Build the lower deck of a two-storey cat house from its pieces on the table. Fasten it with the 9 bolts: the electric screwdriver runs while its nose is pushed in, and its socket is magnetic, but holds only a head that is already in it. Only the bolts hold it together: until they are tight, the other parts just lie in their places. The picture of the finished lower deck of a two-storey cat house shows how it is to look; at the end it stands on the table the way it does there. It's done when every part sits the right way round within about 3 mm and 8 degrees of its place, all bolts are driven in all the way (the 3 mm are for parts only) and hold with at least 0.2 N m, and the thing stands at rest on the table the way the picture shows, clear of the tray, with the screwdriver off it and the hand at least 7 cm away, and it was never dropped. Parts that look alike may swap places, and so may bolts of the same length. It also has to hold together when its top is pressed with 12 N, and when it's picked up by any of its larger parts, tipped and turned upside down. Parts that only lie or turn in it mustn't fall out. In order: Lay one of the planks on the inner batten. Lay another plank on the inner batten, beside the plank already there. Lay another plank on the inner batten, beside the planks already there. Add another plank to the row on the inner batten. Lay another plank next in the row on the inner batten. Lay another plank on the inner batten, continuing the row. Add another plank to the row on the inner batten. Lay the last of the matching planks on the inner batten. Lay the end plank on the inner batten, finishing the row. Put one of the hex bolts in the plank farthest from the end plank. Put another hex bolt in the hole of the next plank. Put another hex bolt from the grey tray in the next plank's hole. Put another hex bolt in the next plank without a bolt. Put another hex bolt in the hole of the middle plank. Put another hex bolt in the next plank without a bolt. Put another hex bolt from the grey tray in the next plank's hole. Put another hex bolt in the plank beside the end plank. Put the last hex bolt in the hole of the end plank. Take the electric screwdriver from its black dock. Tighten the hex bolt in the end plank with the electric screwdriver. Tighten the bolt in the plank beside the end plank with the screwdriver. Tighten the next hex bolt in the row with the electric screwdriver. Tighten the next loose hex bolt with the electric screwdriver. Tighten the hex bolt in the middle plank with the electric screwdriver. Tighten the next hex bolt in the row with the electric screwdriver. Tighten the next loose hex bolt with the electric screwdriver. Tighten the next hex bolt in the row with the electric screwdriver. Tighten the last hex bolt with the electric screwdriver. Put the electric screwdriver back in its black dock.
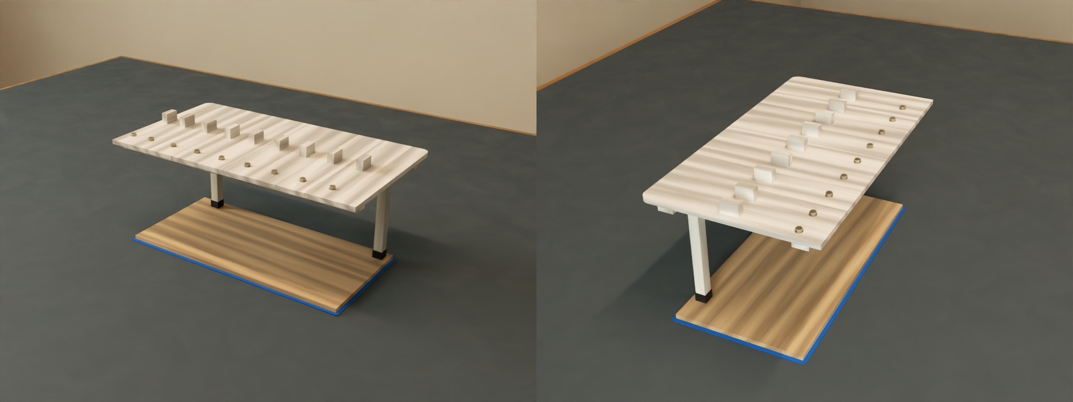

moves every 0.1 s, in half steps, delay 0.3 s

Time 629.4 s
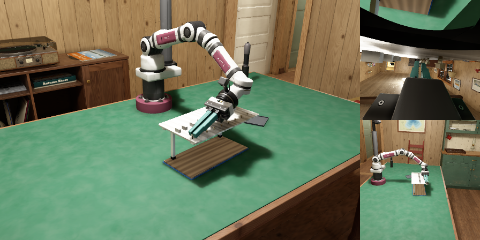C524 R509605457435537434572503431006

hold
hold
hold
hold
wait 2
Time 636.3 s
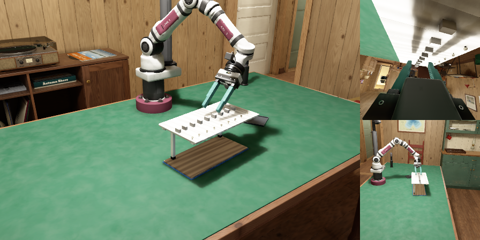C524 R526600499450564442578505438052

R542500608527492487500
R542498608527492487500
R542498608527492487500
R540498608527492487500
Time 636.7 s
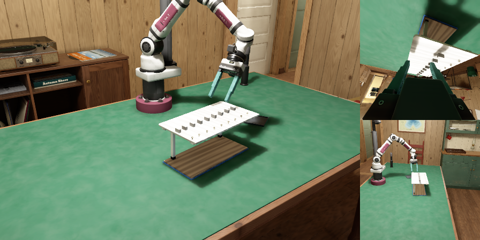C524 R534600521460577450582506444055

R540498608527492487500
R543498612527490489500
R543498612529490489500
R542496610529490489500
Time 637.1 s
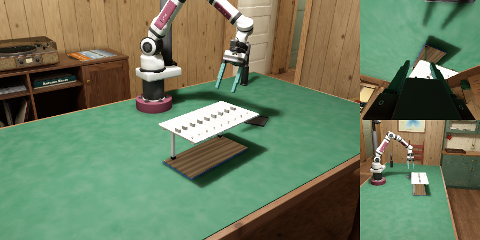C524 R543599543471588462586507450055

R542496610529488489500
R540498610529488489500
R541496612529488489500
R541494612529488491500
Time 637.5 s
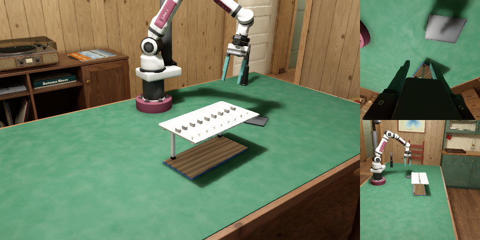C524 R553598568482596479591509460055

R541494612529488491500
R541494612529488491500
R541492612529488491500
R541494612529488491500
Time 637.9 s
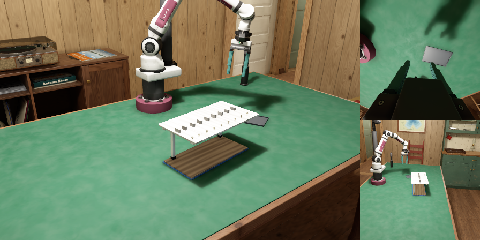C524 R560598588488599493595509469055

R541494614531488490500
R541492614531486490500
R539492612531486490500
R538492610531486492500
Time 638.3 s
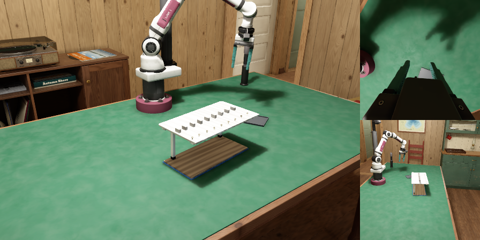C524 R569596614495599514598508480055

R540492610531488492500
R541490612529488493500
R539490612529488493500
R539488612532486494500
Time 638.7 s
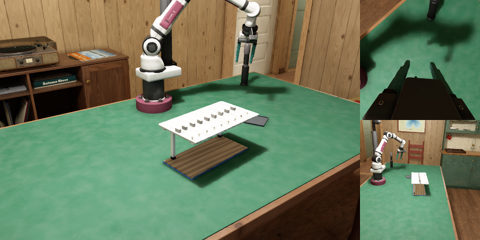C524 R576595634497595531599507490055

R537490613532486494500
R537492613532488494500
R534496605528490495500
R526502590524492495500
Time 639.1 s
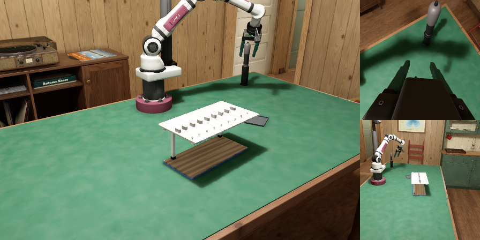C524 R584592657496588548600504501055

R518512568518494496500
R509520545
R503520526
hold
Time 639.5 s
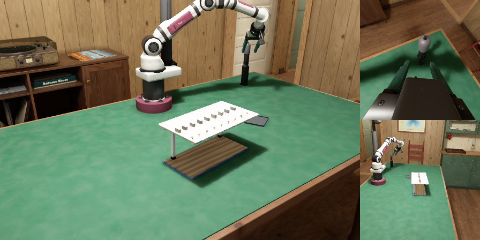C524 R590592677494579562600501509055

R502504502
R502500500
hold
hold
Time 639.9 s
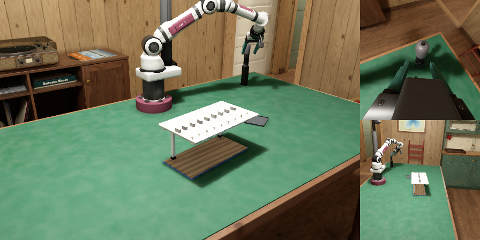C524 R591595681494577564600500510055

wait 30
R500504504
R499514512
R498524520
R497534528
R498540534
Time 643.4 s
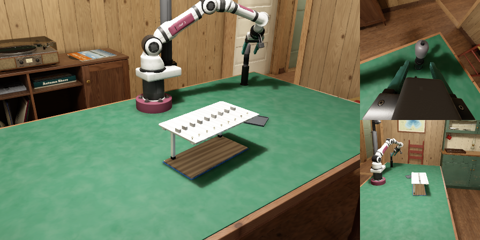C524 R591595682494577564600500509055

R498542534
R497538530
R497530525
R498520518
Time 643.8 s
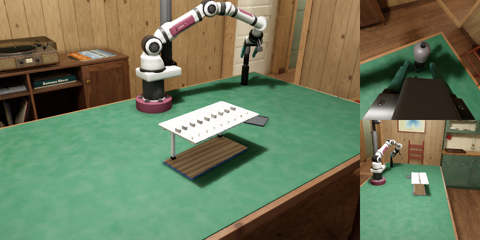C524 R590603688494577564600500510055

hold
hold
hold
R500500500500500500460
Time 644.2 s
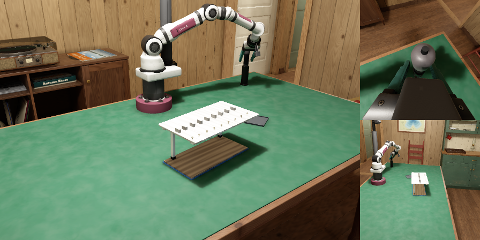C524 R590609693494577564600500510055

R500500500500500500460
R500500500500500500460
R500500500500500500463
hold
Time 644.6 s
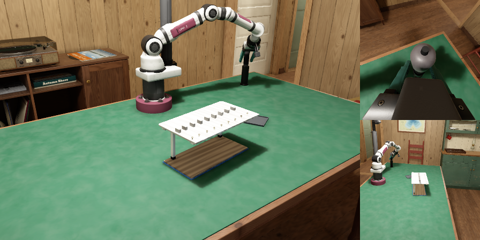C524 R590609693494577564600500509037

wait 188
R500486500
R502464500
R502432500
R500408500
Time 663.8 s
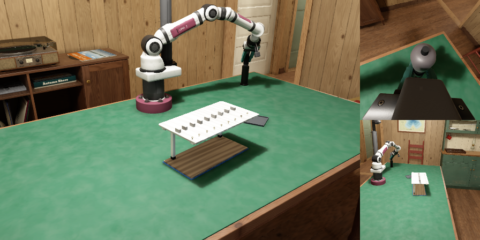C524 R590609693494577564600500509029

R498394500
R498390500
R491404477498508504500
R482426446493520509500
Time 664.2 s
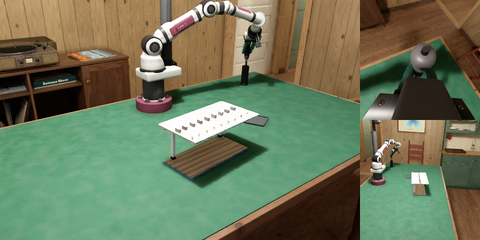C524 R590594693494577563600500509029

R473450417489532513500
R467468403485538514500
R466480395484540516500
R466486393484540516500
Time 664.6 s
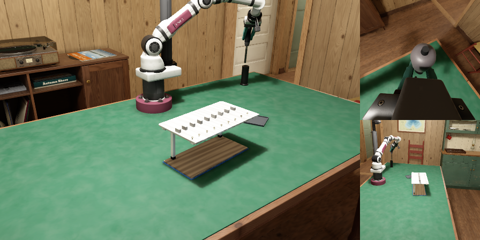C524 R587576685498579562600504499029

R466490391484540516500
R468492391484542516500
R468492391486544516500
R466494389485546514500
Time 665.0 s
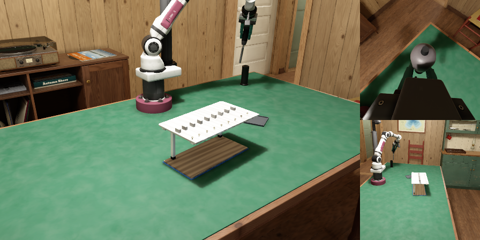C524 R581572664507584553595512470029

R466496389485546514500
R466496389485546514500
R466494389485546512500
R464496389487548511500
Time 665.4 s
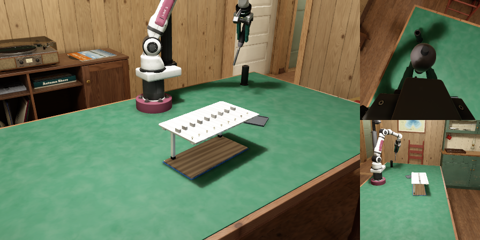C524 R574571641513590542579516440029

R464498389487548511500
R466498389487548511500
R466496389487550509500
R464498389487550509500
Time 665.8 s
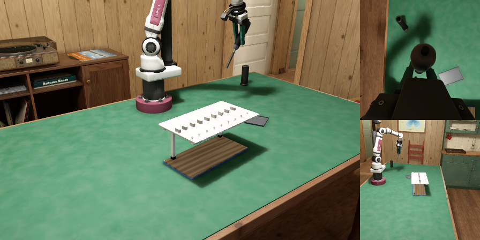C524 R565570616518594528549515414029

R464498389487550508500
R464496389487550508500
R464496389487552508500
R462496390487552508500
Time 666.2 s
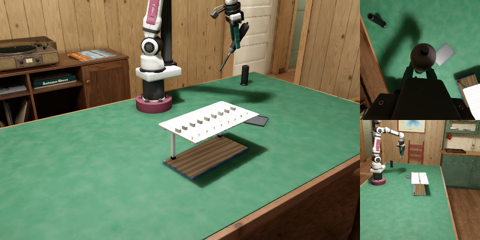C524 R559570596520597515520511403029

R461496388487552506500
R461496388486552504500
R461496388484552504500
R462496390484552504500
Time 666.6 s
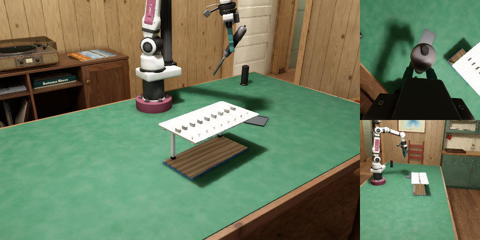C524 R551569574518598501483504401029

R462496390486552502500
R462496390486554500500
R461494388484554500500
R461494388484552500500
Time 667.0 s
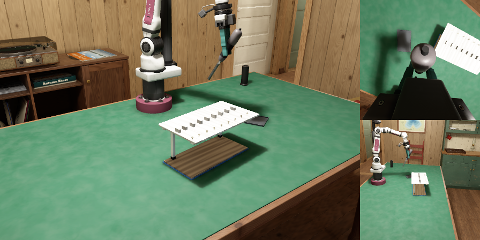C524 R543569551514598486449495414029

R460496390484552500500
R460498390482552498500
R460498390482552498500
R460498392481552496500
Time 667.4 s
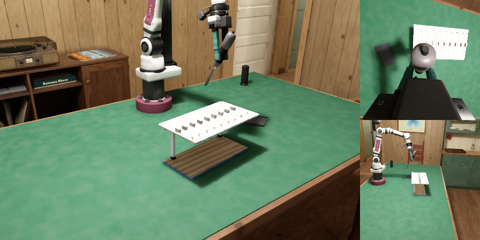C524 R535568528506596474421489440029

R460496390479552496500
R460496390477552496500
R460496390477552496500
R460498394477550494500
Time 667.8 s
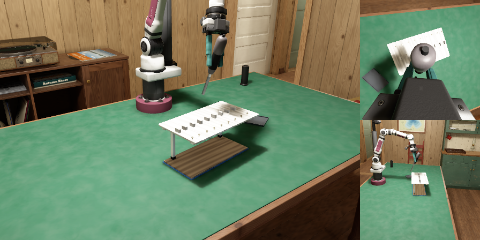C524 R527568506496593462404486475029

R460498394477550494500
R460496392477550494500
R458496392475550495500
R460498394473546495500
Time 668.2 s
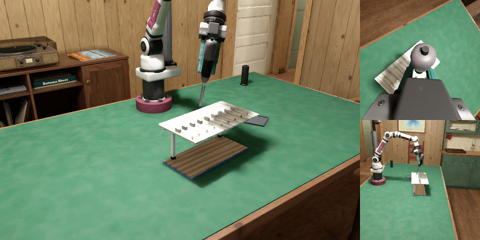C524 R518567484483587454402488513029

R466506407475540497500
R474514428482530498500
R485522457488518499500
R494530481
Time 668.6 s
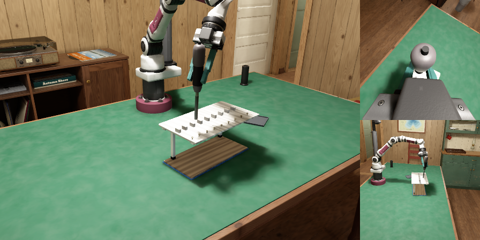C524 R510567462469580449412496547029

R499524494
hold
hold
hold
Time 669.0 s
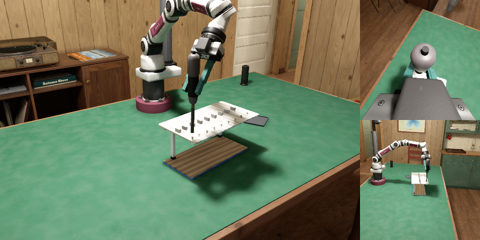C524 R507573455464577448418500557029

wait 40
R500500500
R500502500
R500504500
hold
R500502500
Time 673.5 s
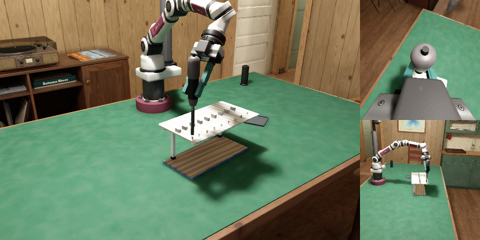C524 R507573455464577448418500557029

R500502500
R500504500
hold
R500504500
